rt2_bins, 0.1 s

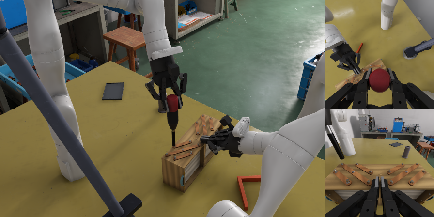R 389 -31 144, -13 92 -36, 99 14 0, 4. L 277 29 337, -20 -46 -86, -92 40 0, 35. Camera -348 -544 945, 57 56 -60, 68 -73 -4

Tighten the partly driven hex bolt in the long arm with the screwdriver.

0 128 128 128 128 128 128 234 124 131 128 128 128 128 194
